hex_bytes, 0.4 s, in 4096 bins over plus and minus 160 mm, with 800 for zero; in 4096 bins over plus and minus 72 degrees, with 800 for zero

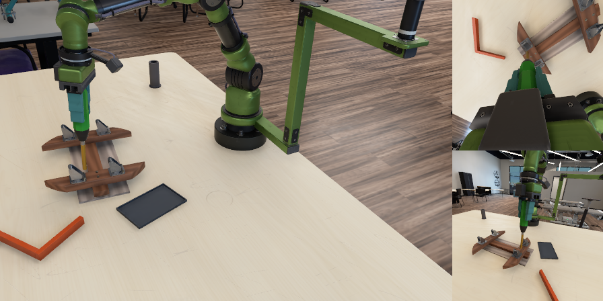R -320 442 842, -9 100 -1, 3 2 100, 33. Camera 674, 2 54 84, 100 -3 0

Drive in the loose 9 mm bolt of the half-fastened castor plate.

8997AF8BE7EC781801FFF
